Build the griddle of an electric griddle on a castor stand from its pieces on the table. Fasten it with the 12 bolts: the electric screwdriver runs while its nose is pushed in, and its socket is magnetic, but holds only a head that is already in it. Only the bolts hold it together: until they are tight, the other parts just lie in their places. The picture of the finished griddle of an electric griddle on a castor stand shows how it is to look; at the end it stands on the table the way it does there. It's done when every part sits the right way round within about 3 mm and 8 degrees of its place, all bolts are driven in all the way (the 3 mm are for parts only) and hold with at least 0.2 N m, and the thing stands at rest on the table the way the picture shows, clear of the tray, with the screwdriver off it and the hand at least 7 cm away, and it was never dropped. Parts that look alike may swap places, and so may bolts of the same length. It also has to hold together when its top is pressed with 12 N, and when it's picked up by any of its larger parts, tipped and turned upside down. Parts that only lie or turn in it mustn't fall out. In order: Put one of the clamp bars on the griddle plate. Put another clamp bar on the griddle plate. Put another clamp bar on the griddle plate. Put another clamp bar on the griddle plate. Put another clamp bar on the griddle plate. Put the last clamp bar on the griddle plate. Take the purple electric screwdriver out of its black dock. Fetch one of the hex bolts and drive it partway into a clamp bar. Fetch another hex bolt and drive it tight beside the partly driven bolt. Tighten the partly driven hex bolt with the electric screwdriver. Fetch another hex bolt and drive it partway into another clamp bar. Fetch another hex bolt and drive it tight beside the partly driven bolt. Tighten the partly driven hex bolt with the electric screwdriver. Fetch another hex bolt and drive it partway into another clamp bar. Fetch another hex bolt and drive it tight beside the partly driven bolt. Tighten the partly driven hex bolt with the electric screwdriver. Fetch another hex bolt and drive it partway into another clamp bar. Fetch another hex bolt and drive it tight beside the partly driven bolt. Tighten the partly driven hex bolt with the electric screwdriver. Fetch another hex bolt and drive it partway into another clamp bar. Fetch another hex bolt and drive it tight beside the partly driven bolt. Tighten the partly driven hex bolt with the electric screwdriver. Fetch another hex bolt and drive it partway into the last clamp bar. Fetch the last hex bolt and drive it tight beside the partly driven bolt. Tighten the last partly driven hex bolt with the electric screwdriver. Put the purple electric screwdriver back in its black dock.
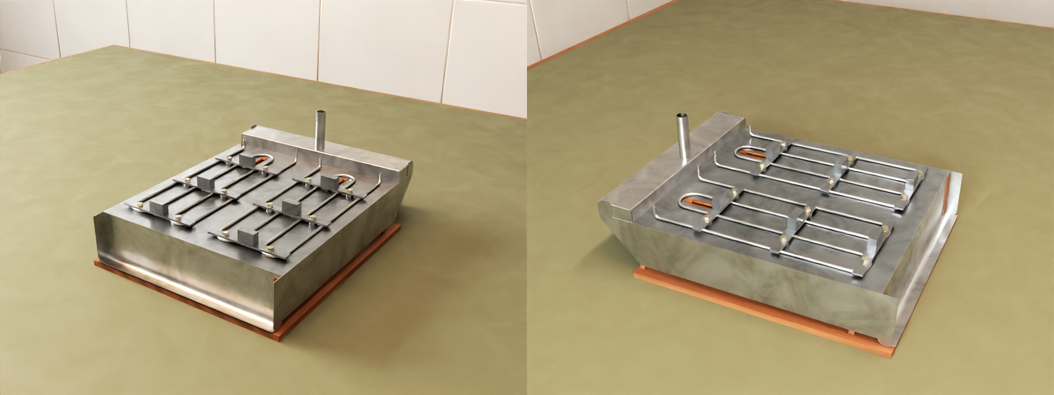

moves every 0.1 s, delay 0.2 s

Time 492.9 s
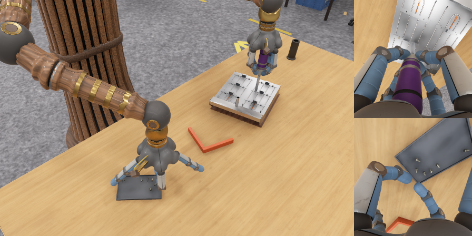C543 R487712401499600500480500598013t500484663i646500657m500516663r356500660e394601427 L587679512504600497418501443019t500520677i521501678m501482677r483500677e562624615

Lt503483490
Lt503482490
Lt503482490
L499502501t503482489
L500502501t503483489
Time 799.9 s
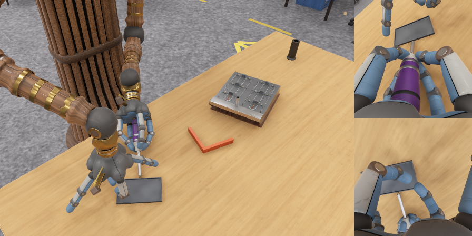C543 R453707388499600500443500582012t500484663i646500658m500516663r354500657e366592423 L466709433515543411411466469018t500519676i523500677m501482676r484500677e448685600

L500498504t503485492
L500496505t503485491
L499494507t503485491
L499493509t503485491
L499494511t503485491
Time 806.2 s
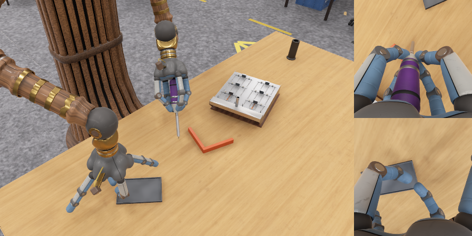C543 R453707388499600500443500582012t500484663i646500658m500516663r354500657e365592423 L502686463513575435411480459018t500519677i523500677m501482677r484500677e492682601

L538481524513498503500t503485491e551475490
L539482526513498502500t503485491e548474492
L540483527513498502500t503485491
L539484526513498503500t503485491e536476493
L536485524512498502500t503485491e534475494
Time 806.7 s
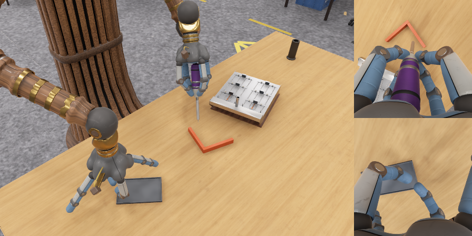C543 R453707388499600500443500582012t500484663i646500658m500516663r354500657e365592423 L521677476511588454413486452018t500519677i523500677m501482677r484500677e516671597

L536486524512498502500t503485491i463499474e541469500
L537486525512498502500t503485491e551459506
L540486526513498502500t503485491e555450511
L541489527513498502500t503485491e552446514
L540493527512497502500t503485491e546446515
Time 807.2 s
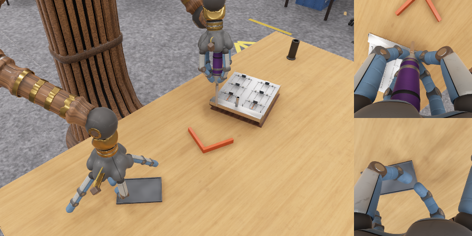C543 R453707388499600500443500582012t500484663i646500658m500516663r354500657e365592423 L541670489508596474415493447018t500519677i523500677m501482677r484500677e536656597

L536499525512497502500t503485491e537452514
L530504521510498502500t503485491e528459511
L521507514507499502500t503485491r510500495e519469508
L513507509504499501500t503485491e512478505
L505505504t503485491e508485503
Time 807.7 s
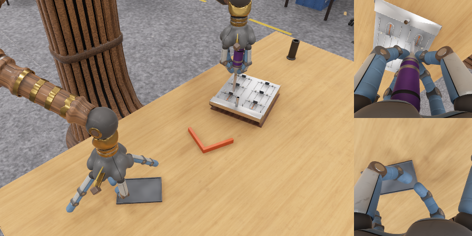C543 R453707388499600500443500582012t500484663i646500658m500516663r354500657e365592423 L560670502506600496417503444018t500519677i523500677m501482677r484500677e558631604

L501503502t503485491
Lt503485491e502496500
Lt503485491
Lt503485491
Lt503485491
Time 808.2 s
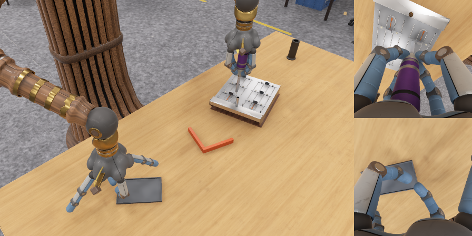C543 R453707388499600500443500582012t500484663i646500658m500516663r354500657e365592423 L564673504505600500418504443018t500519677i523500677m501482677r484500678e562624606

Lt503485491
Lt503485491
Lt503485491
Lt503485491
Lt503485491
L500500501t503485491e502497498
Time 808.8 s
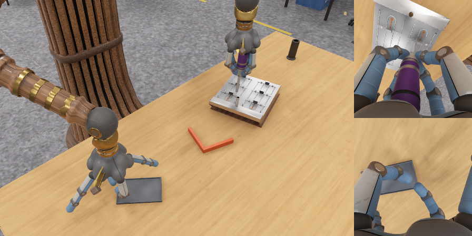C543 R453707388499600500443500582012t500484663i646500658m500516663r354500657e365592423 L564673504505600500418504443018t500519677i523500677m501482677r484500678e562624607

L500502501t503485491e503493499
L501503501t503485491e504491500
L501502502t503485491e504491500
L500502502t503485491
L499501501t503485491
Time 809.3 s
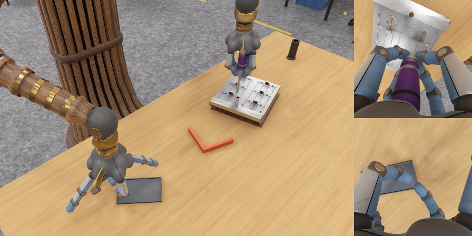C543 R453707388499600500443500582012t500484663i646500658m500516663r354500657e365592423 L564675504505600500418504443018t500519677i523500677m501482677r484500678e563621607

Lt503485491
L499500501t503485491
Lt503485491
L500499502t503485491
L499499502t503485491
L499499501t503485491
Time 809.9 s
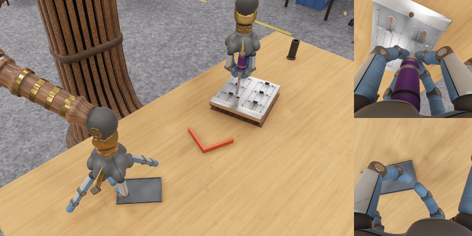C543 R453707388499600500443500582012t500484663i646500658m500516663r354500657e365592423 L564676504505600500418504443018t500519677i523500677m501482677r484500678e563621608

L499500500t503485491
L500500500t503485491
Lt503485491
L501500502t503485491e501497499
Lt503485491
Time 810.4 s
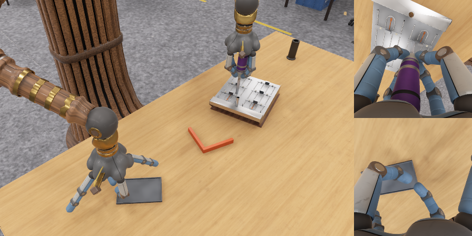C543 R453707388499600500443500582012t500484663i646500658m500516663r354500657e365592423 L564676504505600500418504443018t500519677i523500677m501482677r484500678e563621607

L500500502t503485491
Lt503485491
Lt503485491
L499499500t503485491
Lt503485491
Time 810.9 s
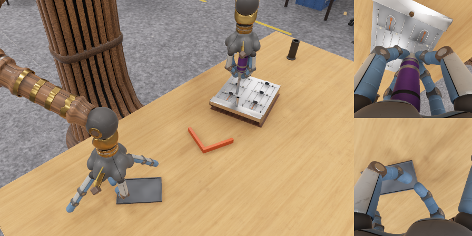C543 R453707388499600500443500582012t500484663i646500658m500516663r354500657e365592423 L565676504505600500418504443018t500519677i523500677m501482677r484500678e564621608

Lt503485491
L500499501t503485491
Lt503485491
Lt503485491
Lt503485491
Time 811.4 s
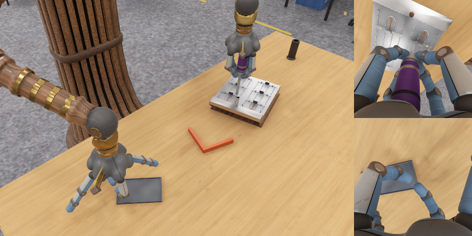C543 R453707388499600500443500582012t500484663i646500658m500516663r354500657e365592423 L565676504505600500418504443018t500519677i523500677m501482677r484500678e564620608

Lt503485491
Lt503485491
Lt503485491
L500499501t503485491
L501500501t503485491
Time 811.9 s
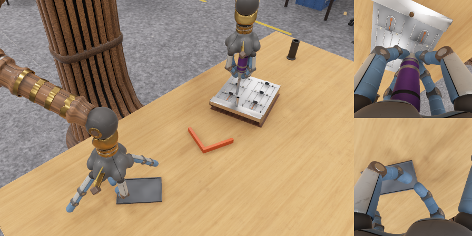C543 R453707388499600500443500582012t500484663i646500658m500516663r354500657e365592423 L565676504505600500418504443018t500519677i523500677m501482677r484500678e564620608

L500500502t503485491
L499500503t503485491
L498499502t503485491
L498499501t503485491r510499494
L498499500t503485491
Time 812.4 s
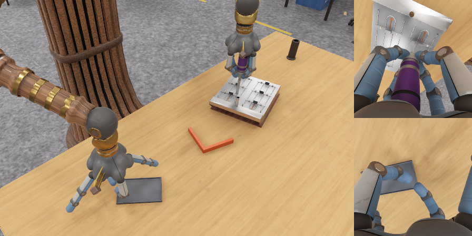C543 R453707388499600500443500582012t500484663i646500658m500516663r354500657e365592423 L565676504505600500418504443018t500519677i523500677m501482676r484500678e563621608

L499499499t503485491
Lt503485491
L501499500t503485491
L501499502t503485491
L501499503t503485491
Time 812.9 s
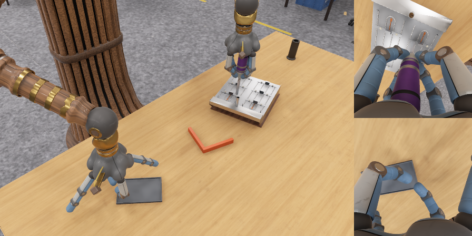C543 R453707388499600500443500582012t500484663i646500658m500516663r354500657e365592423 L564676504505600500418504443018t500519677i523500677m501482677r484500677e563621607

Lt503485491
L499499502t503485491
Lt503485491
L499499501t503485491r510500495
Lt503485491
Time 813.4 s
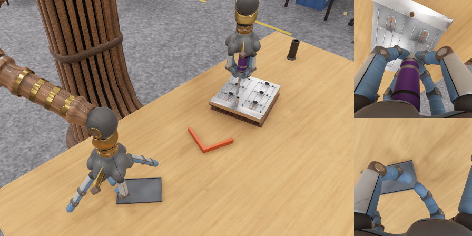C543 R453707388499600500443500582012t500484663i646500658m500516663r354500657e365592423 L565676504505600500418504443018t500519677i523500677m501482677r484500677e563621608

L500499500t503485491
Lt503485491
Lt503485491
L499500502t503485491
Lt503485491
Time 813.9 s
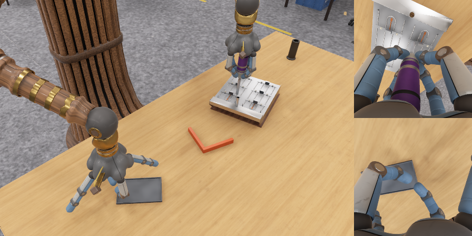C543 R453707388499600500443500582012t500484663i646500658m500516663r354500657e365592423 L565676504505600500418504443018t500519677i523500677m501482677r484500678e563621608

Lt503485491
Lt503485491
Lt503485491
Lt503485491
L500499501t503485491
Lt503485491
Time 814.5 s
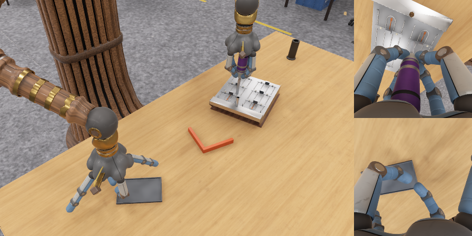C543 R453707388499600500443500582012t500484663i646500658m500516663r354500657e365592423 L565676504505600500418504443018t500519677i523500677m501482677r484500677e563621608

L501499501t503485491
Lt503485491
L500499502t503485491
L499499503t503485491
L497499503t503485491
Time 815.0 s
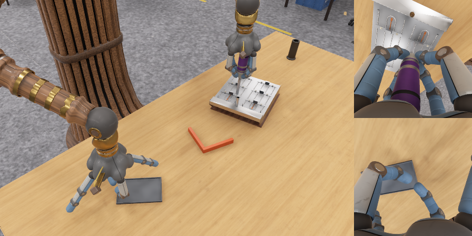C543 R453707388499600500443500582012t500484663i646500658m500516663r354500657e365592423 L565676504505600500418504443018t500519677i523500677m501482677r484500678e563621608

L496499501t503485491
L498499499t503485491
L499499498t503485491
L501499499t503485491
L502499501t503485491
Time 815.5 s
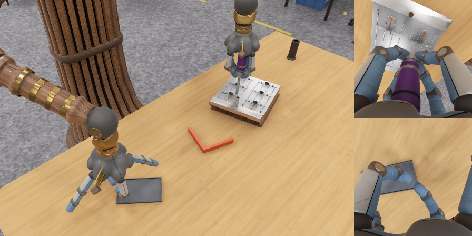C543 R453707388499600500443500582012t500484663i646500658m500516663r354500657e365592423 L564676504505600500418504443018t500519677i523500677m501482677r484500678e563621608

Lt503485491
L501497504t503485491
L499499504t503485491
L498499503t503485491
L498498501t503485491
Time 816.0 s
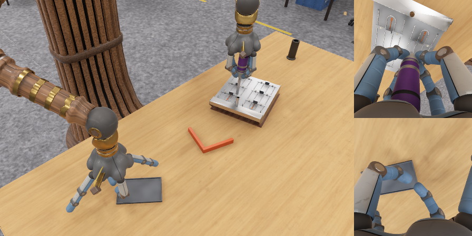C543 R453707388499600500443500582012t500484663i646500658m500516663r354500657e365592423 L565676504505600500418504443018t500519677i523500677m501482677r484500678e563621608

L498498500t503485491
L499498500t503485491
L500498500t503485491
Lt503485491e501497497
L500499501t503485491
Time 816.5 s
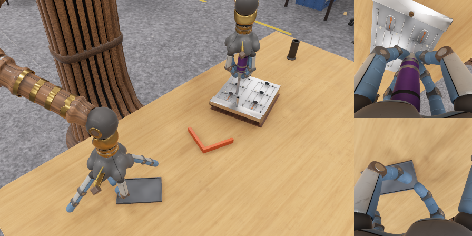C543 R453707388499600500443500582012t500484663i646500658m500516663r354500657e365592423 L564677504505600500418504443018t500519677i523500677m501482677r484500678e563621608

Lt503485491
Lt503485491
Lt503485491
Lt503485491r511500494
Lt503485491
Lt503485491
Lt503485491
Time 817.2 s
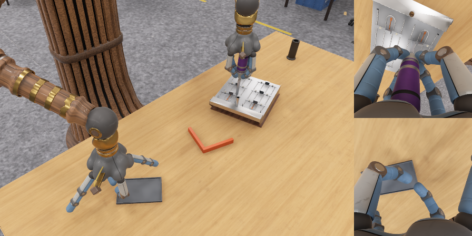C543 R453707388499600500443500582012t500484663i646500658m500516663r354500657e365592423 L565677504505600500418504443018t500519677i523500677m501482677r484500678e563621608

L498498500t503485491
L498499499499500500500t503485491
L498499499t503485491
Lt503485491
Lt503485491
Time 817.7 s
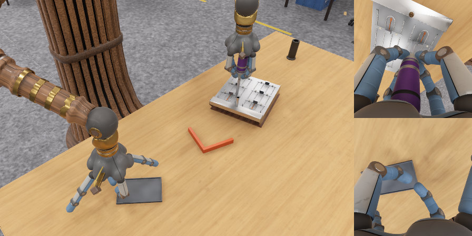C543 R453707388499600500443500582012t500484663i646500658m500516663r354500657e365592423 L564677504505600500418504443018t500519677i523500677m501481677r484500678e563621607

L499499500t503485491
Lt503485491
L499500501t503485491
Lt503485491
L498499501t503485491
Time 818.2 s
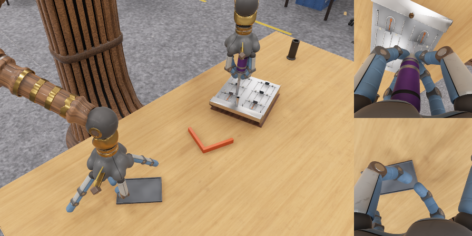C543 R453707388499600500443500582012t500484663i646500658m500516663r354500657e365592423 L564677504505600500418504443018t500519677i523500677m501481677r484500678e563621607

L498499499t503485491
L499500499t503485491
L501500500t503486491
Lt503486491
L500500502t503485491
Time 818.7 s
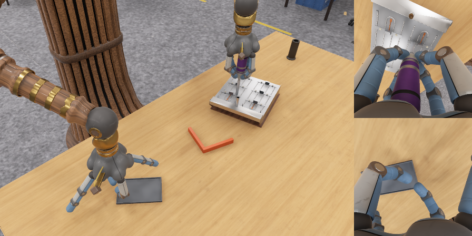C543 R453707388499600500443500582012t500484663i646500658m500516663r354500657e365592423 L564677503506600500418505443018t500519677i523499677m500481677r484500678e563621607

Lt503485491
L498500501t503485491
Lt503486491
L498500499t503486491
L499500499t503486491r511500494
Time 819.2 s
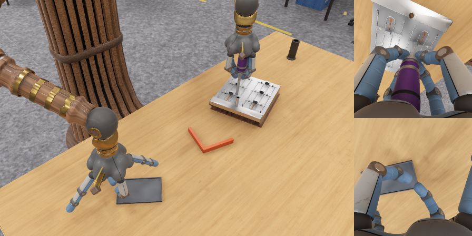C543 R453707388499600500443500582012t500484663i646500658m500516663r354500657e365592423 L564677504505600500418504443018t500519677i523499677m500481677r484500678e563621607

L501500500t503486491
L501501501t503486491
L500502502t503486491
L499503502t503486491
L498504501t503486491
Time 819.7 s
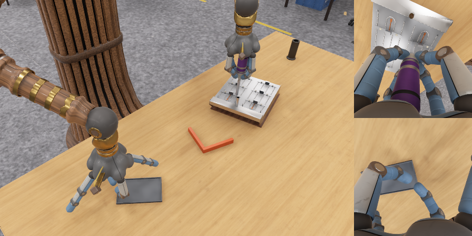C543 R453707388499600500443500582012t500484663i646500658m500516663r354500657e365592423 L564677503505600500418505443018t500519676i523499677m500481677r484500678e563621607

L498504500t503486491
L499504499t503486492
Lt503486492
L500503500t503486492
L500503501t503486491i464501474m510525483r511499494
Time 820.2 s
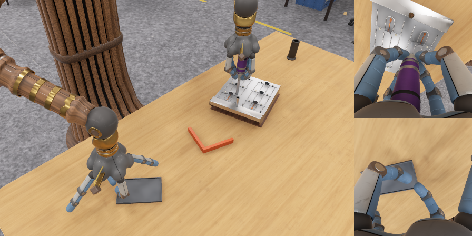C543 R453707388499600500443500582012t500484663i646500658m500516663r354500657e365592423 L564678504506600500418505443018t500519676i523499677m500481677r484500678e563622607

L499503501t503486491
Lt503486491
Lt503486492
Lt503486492
Lt503486492
